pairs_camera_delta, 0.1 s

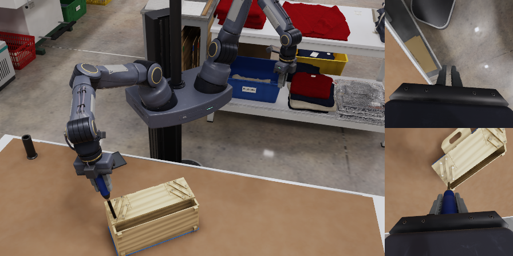R -283 188 1189, 15 81 56, 98 -6 -17, 30. L 401 -197 1681, -3 79 61, 67 -44 59, 11. Base. Camera 1186, 2 -79 -62

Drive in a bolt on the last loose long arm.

R: position x=+9 y=+2 z=-4 rotation rx=+1.2 ry=-2.2 rz=+2.8 grip=-29 | L: position x=+0 y=+0 z=+0 | base forward=+0 left=+0 turn_left=+0.0
